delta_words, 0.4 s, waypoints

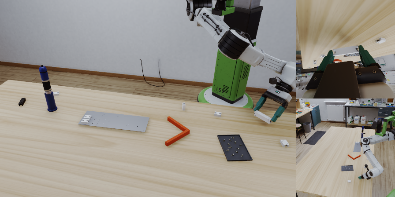R 523 672 942, -54 77 -35, 54 -1 -84, 80. Base. Camera 721, 0 53 85, 100 0 0

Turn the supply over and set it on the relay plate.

R left 109 up 17 near 47 tipaway 5 cw 21 tipright 14 close 9 B500500500
